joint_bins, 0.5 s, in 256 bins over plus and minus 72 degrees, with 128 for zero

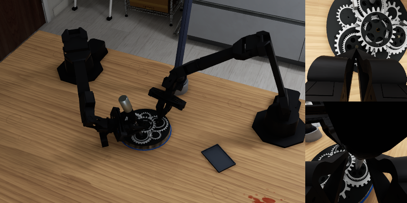R joints 38 43 75 69 81 63, 347 -11 85, -59 71 -38, 77 63 -1, 30. L joints 76 22 99 -26 47 -90, 241 24 43, 37 -16 -91, -5 -99 15, 0. Camera 1323 502 1231, -66 -31 -68, -41 91 -1

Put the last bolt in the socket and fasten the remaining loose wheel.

133 102 177 167 78 118 116 128 128 128 128 128 128 0
